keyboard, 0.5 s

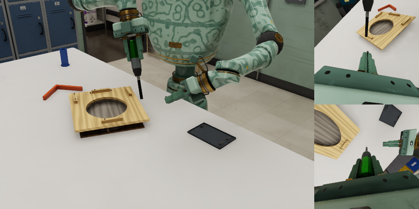R -74 362 1047, 15 90 -41, 94 -26 -21, 30. L 41 476 954, -83 53 19, 46 45 76, 2. Base. Camera 1402, 0 46 89, 100 0 0

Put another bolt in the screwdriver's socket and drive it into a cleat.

R> d55 r13 w11 k11 l5 x15 L> x1
